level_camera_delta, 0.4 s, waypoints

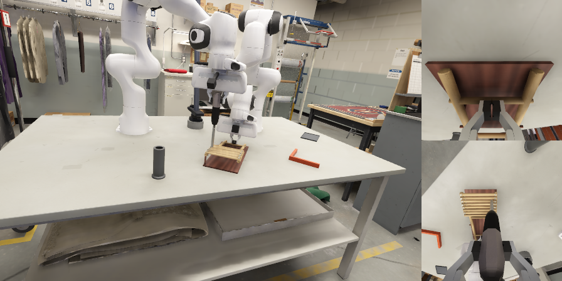R 38 138 845, 1 100 2, -96 0 29, 27. L 155 369 1058, -7 97 -23, 96 0 -29, 2. Camera 406, 3 33 94, 100 -10 0

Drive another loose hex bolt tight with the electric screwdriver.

R492501500500500500473 L500506501501500500504
